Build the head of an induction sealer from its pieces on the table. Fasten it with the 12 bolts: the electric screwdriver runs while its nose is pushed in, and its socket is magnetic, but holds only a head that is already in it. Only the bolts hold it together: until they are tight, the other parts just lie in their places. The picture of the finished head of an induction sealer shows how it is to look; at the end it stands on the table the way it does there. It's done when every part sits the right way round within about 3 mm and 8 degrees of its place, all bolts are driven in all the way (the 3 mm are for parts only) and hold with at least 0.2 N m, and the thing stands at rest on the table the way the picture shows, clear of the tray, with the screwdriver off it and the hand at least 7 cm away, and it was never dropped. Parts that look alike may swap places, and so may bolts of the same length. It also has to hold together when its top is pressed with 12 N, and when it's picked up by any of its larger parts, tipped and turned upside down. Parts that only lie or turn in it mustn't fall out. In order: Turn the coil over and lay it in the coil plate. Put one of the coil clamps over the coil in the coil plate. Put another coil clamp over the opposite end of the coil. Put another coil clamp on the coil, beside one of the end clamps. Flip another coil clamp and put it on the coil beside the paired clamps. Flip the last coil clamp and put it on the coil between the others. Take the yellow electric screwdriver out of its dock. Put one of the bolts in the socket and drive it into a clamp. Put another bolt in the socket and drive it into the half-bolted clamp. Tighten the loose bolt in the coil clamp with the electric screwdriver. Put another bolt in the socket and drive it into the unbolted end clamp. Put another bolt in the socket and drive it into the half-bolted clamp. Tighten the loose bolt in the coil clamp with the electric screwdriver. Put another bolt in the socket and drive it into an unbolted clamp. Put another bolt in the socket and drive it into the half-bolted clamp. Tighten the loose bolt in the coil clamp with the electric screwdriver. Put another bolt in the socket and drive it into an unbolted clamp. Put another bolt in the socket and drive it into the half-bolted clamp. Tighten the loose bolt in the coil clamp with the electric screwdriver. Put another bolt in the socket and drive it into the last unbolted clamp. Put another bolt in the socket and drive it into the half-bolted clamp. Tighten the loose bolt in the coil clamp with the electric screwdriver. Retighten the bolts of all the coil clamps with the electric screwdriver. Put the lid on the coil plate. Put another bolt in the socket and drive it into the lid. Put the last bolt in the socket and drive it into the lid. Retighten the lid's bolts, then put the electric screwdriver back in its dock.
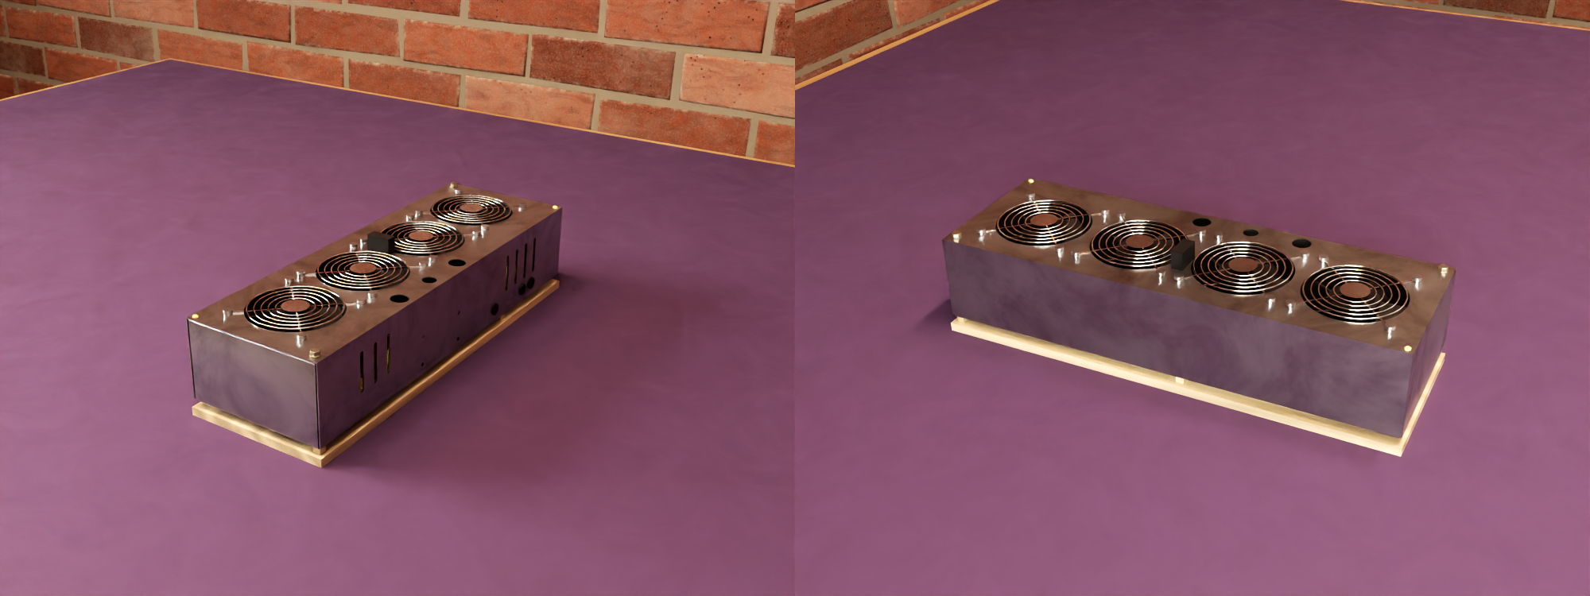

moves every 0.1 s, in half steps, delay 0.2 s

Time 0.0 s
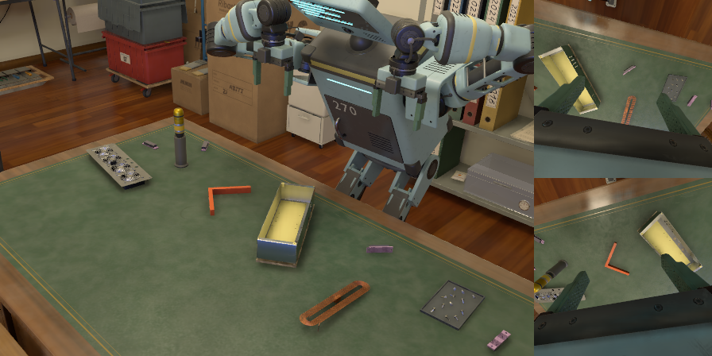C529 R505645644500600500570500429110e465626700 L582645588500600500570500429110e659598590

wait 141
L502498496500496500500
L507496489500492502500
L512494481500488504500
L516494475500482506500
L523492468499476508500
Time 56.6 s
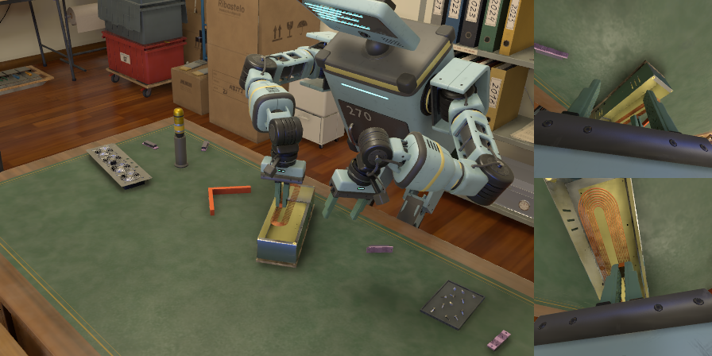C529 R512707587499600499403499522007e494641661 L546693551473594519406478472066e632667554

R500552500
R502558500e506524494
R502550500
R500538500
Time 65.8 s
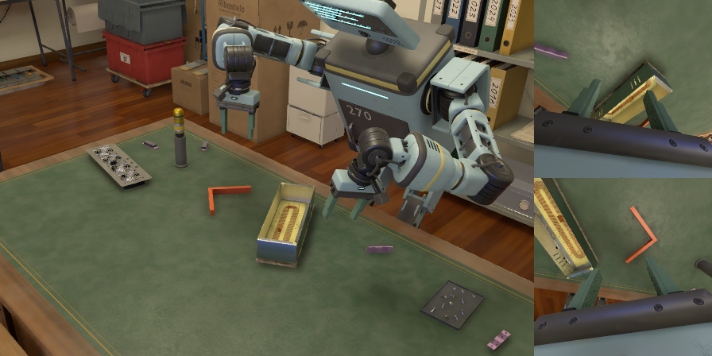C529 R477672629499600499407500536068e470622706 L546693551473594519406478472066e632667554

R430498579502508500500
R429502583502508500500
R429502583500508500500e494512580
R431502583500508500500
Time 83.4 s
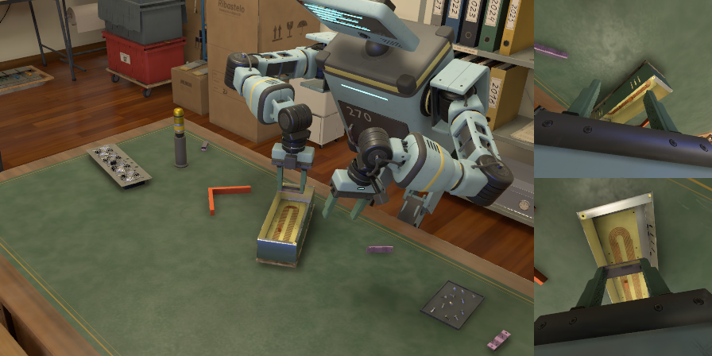C529 R519706607499600500598501478052e481643674 L546693551473594519406478472066e632667554

R500538498
R498546498
R498550500
R498548500
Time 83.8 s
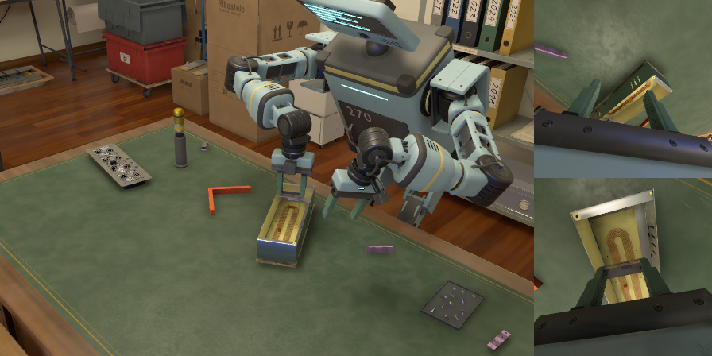C529 R520713607500600500597500477052e482647673 L546693551473594519406478472066e632667554

R498540500
R498530502
R500518502e500504500
R500512502
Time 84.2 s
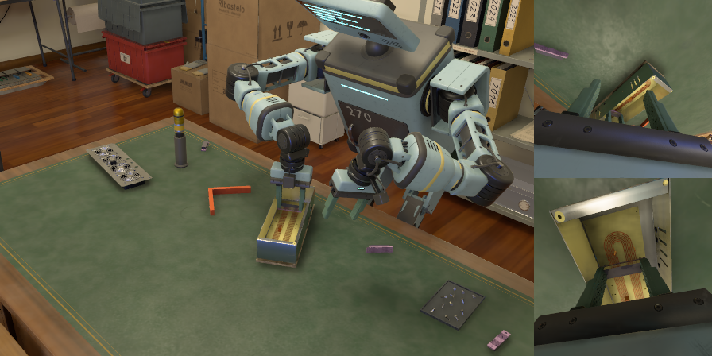C529 R519722607500600500597500477052e482652672 L546693551473594519406478472066e632667554

R500508500
R500508500
R500504500
hold
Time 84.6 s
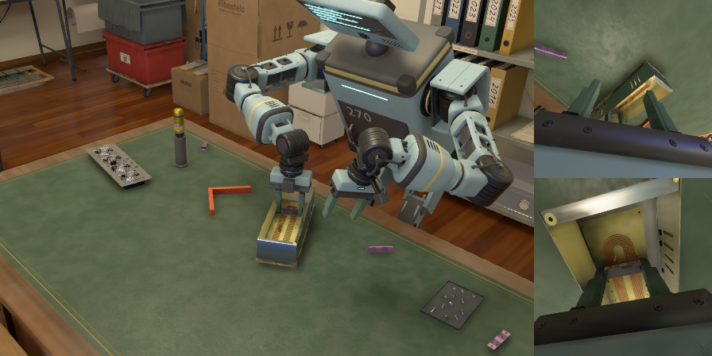C529 R519725607500600500597500477052e482652672 L546693551473594519406478472066e632667554

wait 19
R500498502
R500496502
R502496500
R502500500
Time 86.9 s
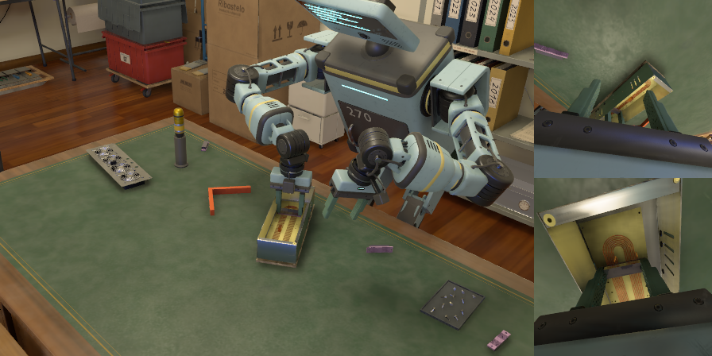C529 R519725607500600500597500477052e482652673 L546693551473594519406478472066e632667554

R502502500
R502504500
hold
hold
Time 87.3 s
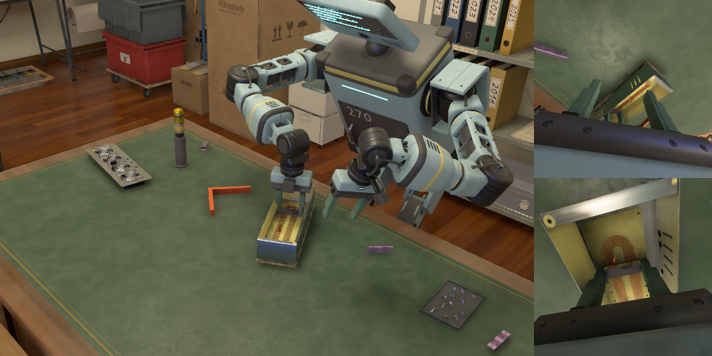C529 R519725607500600500597500477052e482652672 L546693551473594519406478472066e632667554

hold
hold
R498502500
hold
R500502500
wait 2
R500502498
hold
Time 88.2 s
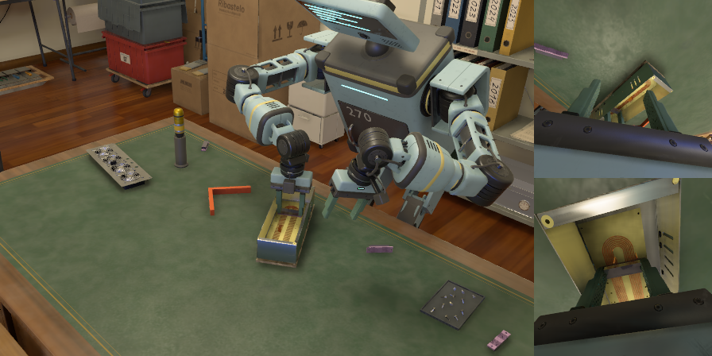C529 R519725607500600500597500477052e482653672 L546693551473594519406478472066e632667554

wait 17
R500502500
R500500500
hold
R498500502
R496500502500498500500
hold
hold
hold
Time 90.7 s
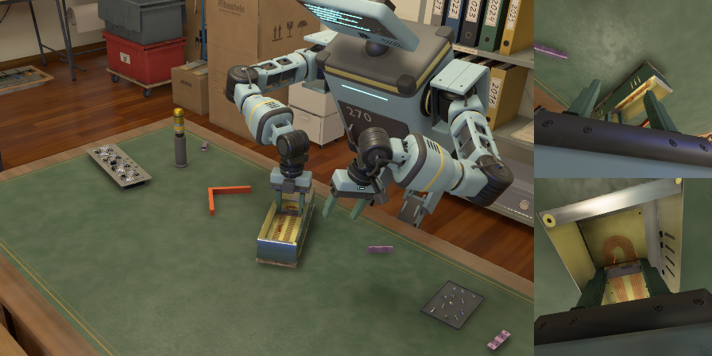C529 R519725607500600500598500478052e482653673 L546693551473594519406478472066e632667554

R498502500
hold
R500502500
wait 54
R500502500500500500505
hold
hold
hold
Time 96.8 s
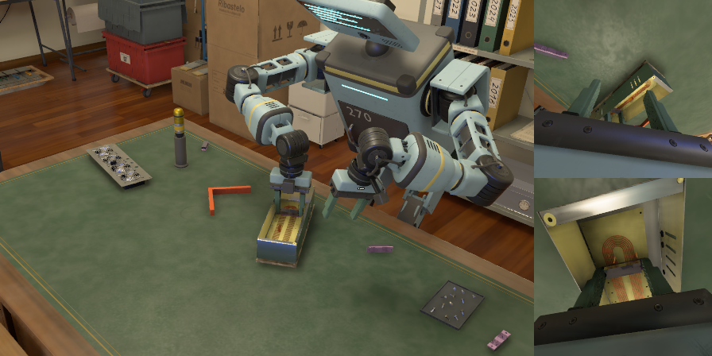C529 R519725607500600500598500478057e482653673 L546693551473594519406478472066e632667554

hold
R500496500
R502492500
R500486498
R500478498
R502462500
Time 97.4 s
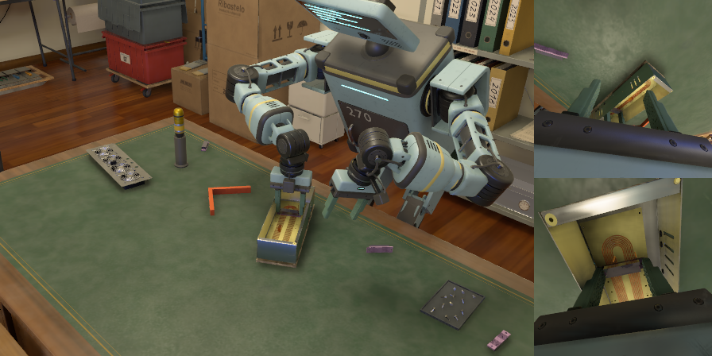C529 R519724607500600500598500478057e482652673 L546693551473594519406478472066e632667554

R504448502
R504434502
R502430502
R500434498
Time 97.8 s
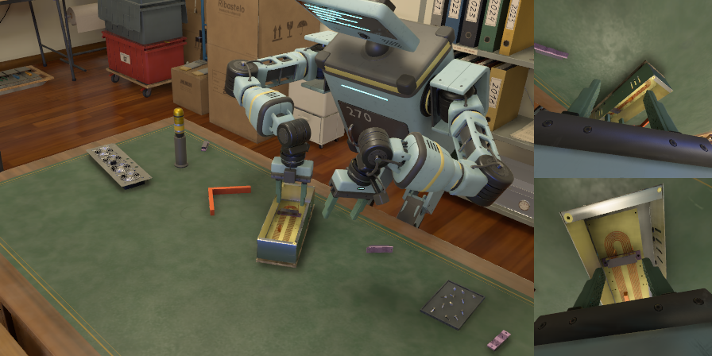C529 R520713607500600500598500478057e481646673 L546693551473594519406478472066e632667554

R500450496e502468502
R500476498 Le502496502
R502494500e502494500
hold
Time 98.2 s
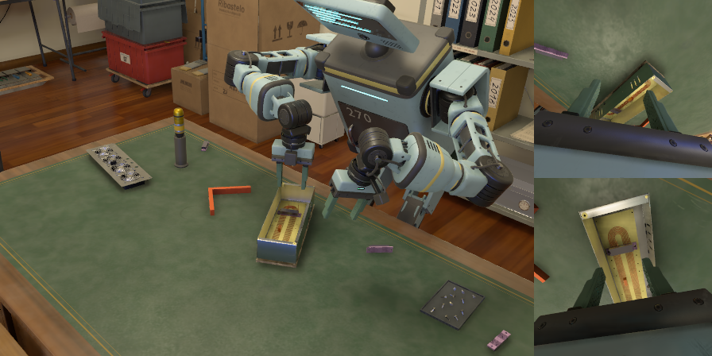C529 R520703607500600500598500478057e482640674 L547693551473594519406479472066e632668554

hold
hold
R500500500 L500500500
R500502500 L500502500
Re502492500 Le504490502
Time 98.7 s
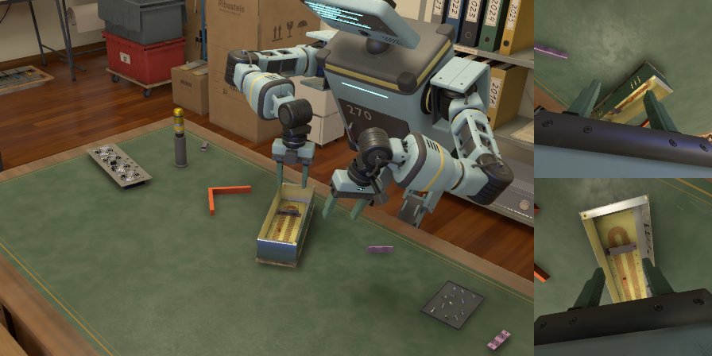C529 R520703607500600500598500478057e482640674 L546693551473594519406478472066e632667555

Re504484500 L500502500e506482504
Re506480500 Le506478506
Re506482500 Le505478508
Re508480503 Le505474510
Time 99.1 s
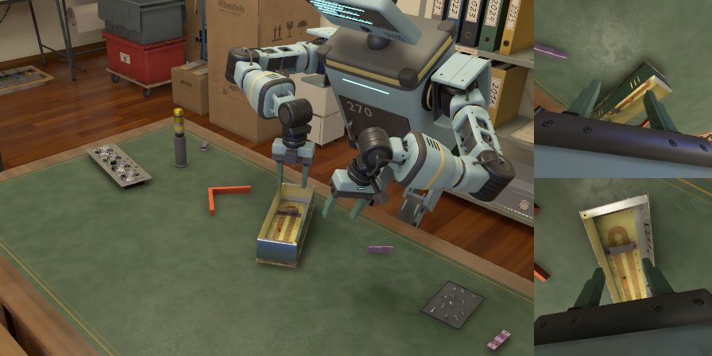C529 R520703607500600500598500478057e482637674 L546693551473594518406479472066e633663555

Re508480503 Le505474510
R500502500e508482503 L500500500e503476508
R500502500e506484502 Le504478506
R500498500 L500498500
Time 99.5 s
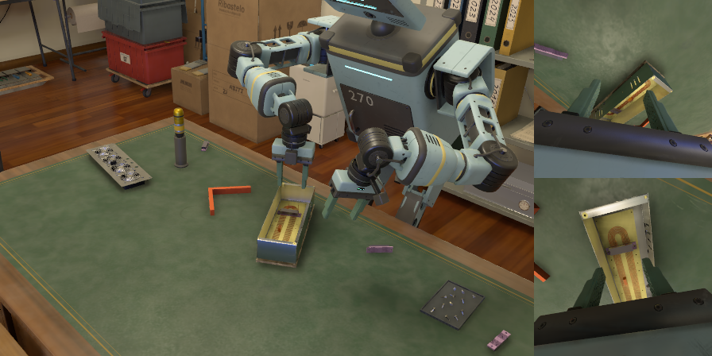C529 R520703607500600500598500478057e484634674 L546693551473594519406479472066e634659557

R500498500
hold
hold
hold
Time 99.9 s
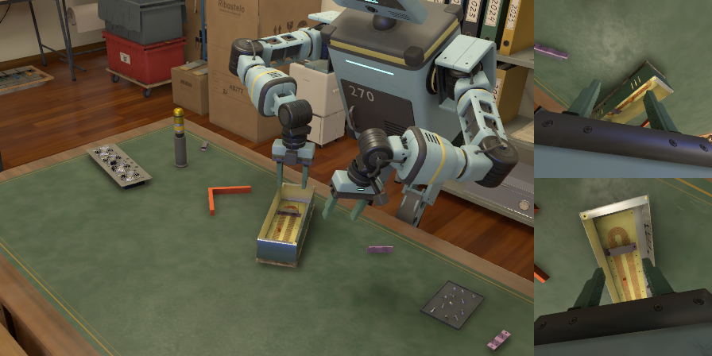C529 R520703607500600500598500478057e485632674 L546693551473594519406479472066e635656558

hold
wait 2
B500498500
B500494500
B500488500
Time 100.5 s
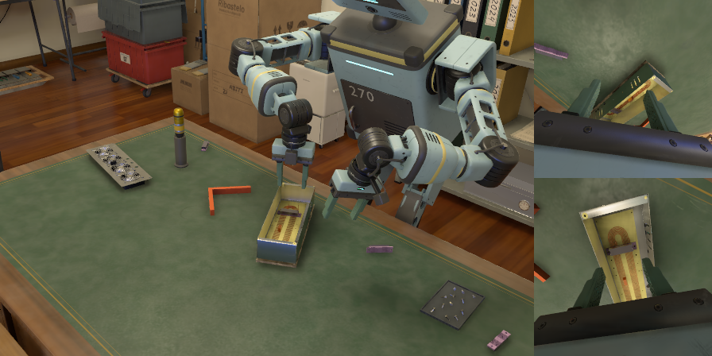C529 R520703607500600500598500478057e485632674 L546693551473594519406478472066e634656558

B500482500
B500477500
B500473500
B500469499
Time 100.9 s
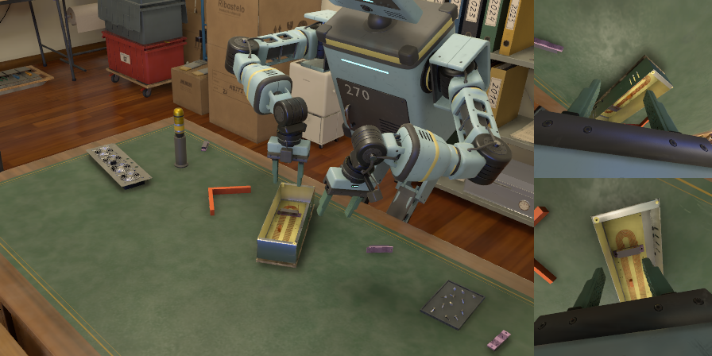C529 R515703612500600500598500478057e480632679 L541693556473594519406478472066e630656563

B500466499
B500465500
B499464500
B499465500
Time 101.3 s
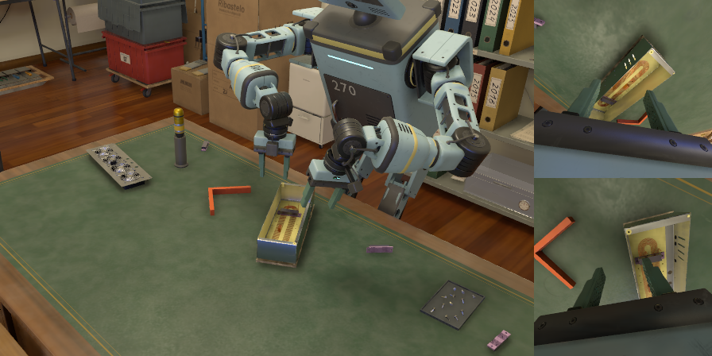C529 R506703621500600500598500478057e472632687 L532693565473594519406478472066e622656570

B500466500
B500469500
B500472499
B500477499
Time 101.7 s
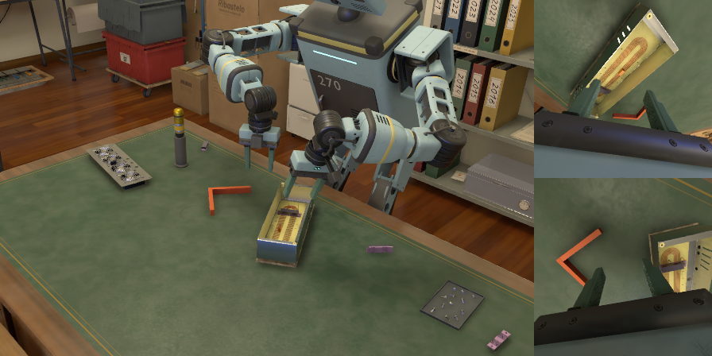C529 R494703633500600500598500478057e459632700 L520693577473594518406478472066e609656584

B500482500
B500487500
B500492500
hold
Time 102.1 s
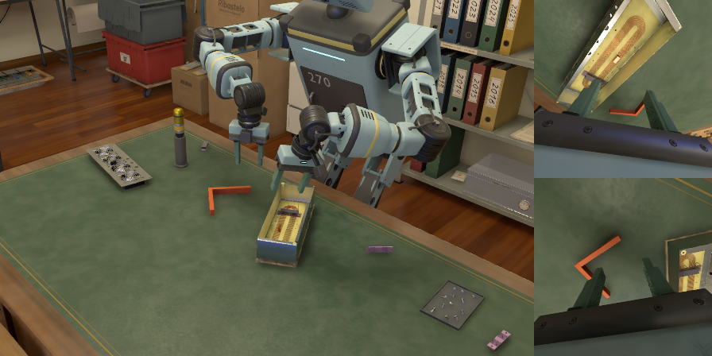C529 R488703639500600500597500478057e453632706 L514693583473594518406478472066e603656589

hold
hold
hold
hold
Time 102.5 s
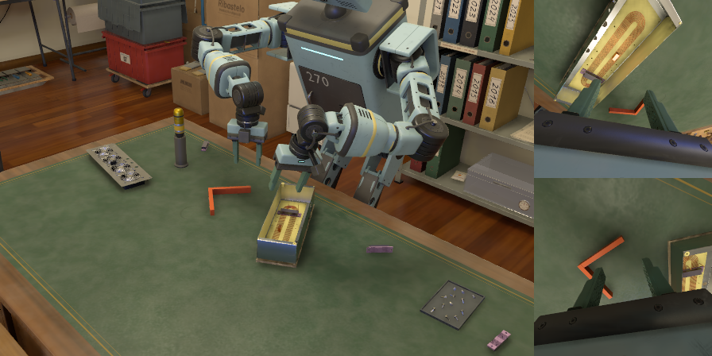C529 R488703639500600500597500478057e453632707 L514693583473594519406478472066e602656590

hold
hold
hold
hold
hold
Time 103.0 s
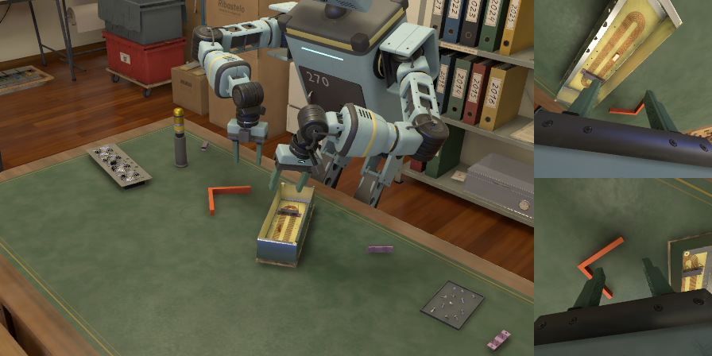C529 R487703639500600500597500478057e453632707 L514693584473594519406478472066e602656590

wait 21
R500500502500502500511
R495502512500506500500
R486502525500512500500
R476504548500522500500
R464508569500532500500
R457510585500542500500
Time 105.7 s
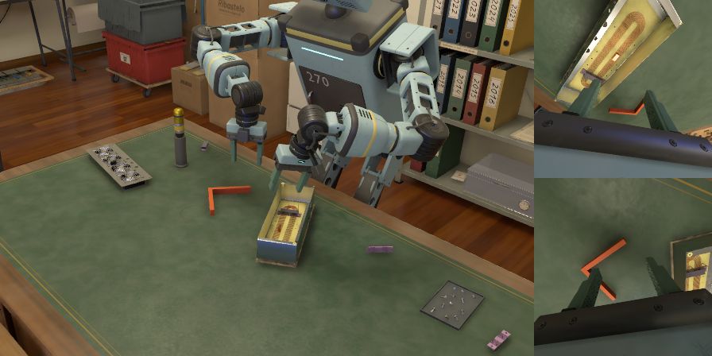C529 R486703643499600500596500471068e449632712 L514693583473594519406478472066e602656590

R453510593500546500500
R452510597500548498500
R452512597502548498500e462496597
R452514597502548500500
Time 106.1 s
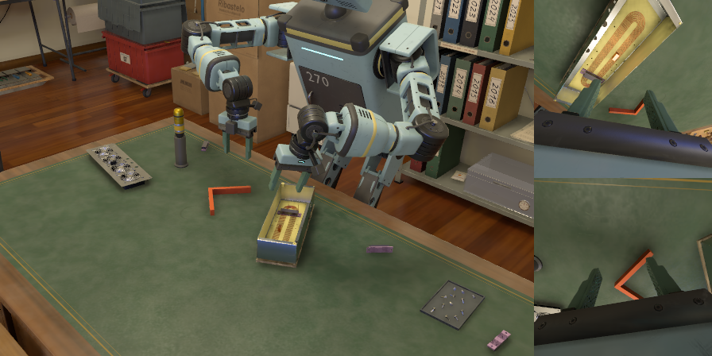C529 R478705660499600499585500447068e441631725 L514693584473594519406478472066e602656590

R452514597500546500500
R452514597500546500500
R450514596502548500500
R450516596502548500500e500504608
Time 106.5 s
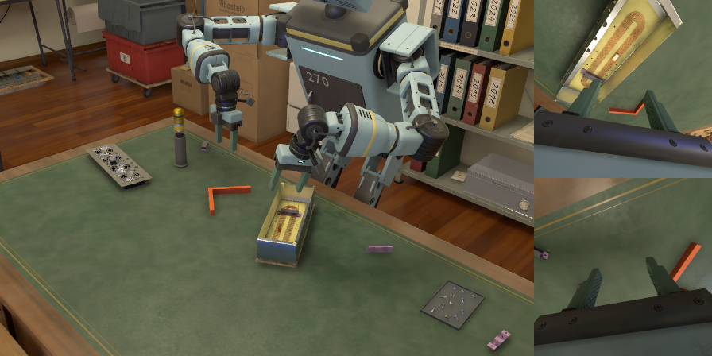C529 R467708684500600499557499418068e434632754 L514693583473594519406478472066e602656590

R450518596502548500500
R451514594500548500500
R451512592500546500500
R455510585500542500500
